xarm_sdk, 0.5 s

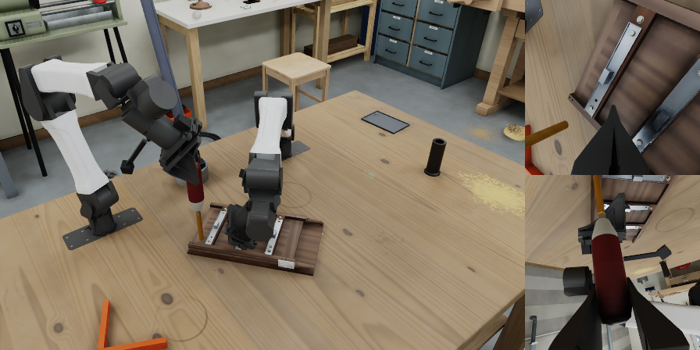R 311 -136 239, 37 60 -71, -85 52 0, 35. L 308 -66 47, -42 -38 -82, 43 72 -55, 0. Camera 1027 -464 782, -67 47 -58, 59 81 -2
right.set_servo_cartesian([311.5, -136.2, 239.4, 179.8, 44.8, -121.7])
right.set_gripper_position(394)
left.set_servo_cartesian([308.3, -65.9, 47.1, -146.3, -7.6, 144.1])
left.set_gripper_position(0)

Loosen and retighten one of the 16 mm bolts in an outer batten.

right.set_servo_cartesian([301.7, -115.3, 221.5, 179.9, 45.3, -117.5])
right.set_gripper_position(339)
left.set_servo_cartesian([307.9, -65.1, 37.5, -145.6, -8.3, 144.4])
